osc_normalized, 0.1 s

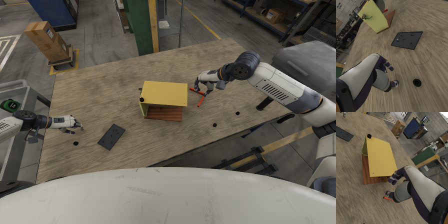R 519 -166 266, 0 0 -100, 68 73 0, 26, tips 15 26 125, 23 67 126, 7 67 126, -10 41 66, -21 39 59. L 407 535 54, 0 0 -100, -48 88 0, 19, tips 15 -23 124, 15 -71 125, 6 -43 74, -10 -40 66, -21 -39 59. Base. Head 0 58. Camera 119 0 718, 53 0 -85, 0 -100 0

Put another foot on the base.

[0.003, -0.106, -0.086, 0.001, -0.002, 0.012, 0.47, 0.000, 0.000, 0.000, 0.000, 0.000, 0.000, 0.000, 0.000, 0.000, 0.000, 0.000, 0.000, 0.000, 0.000, 0.000, -0.045, 0.021, 0.003, 0.002, 0.006, -0.072, 0.59, 0.000, 0.000, 0.000, 0.000, 0.000, 0.000, 0.000, 0.000, 0.000, 0.000, 0.000, 0.000, 0.000, 0.000, 0.000, 0.000, 0.000, 0.000, 0.000, 0.000]
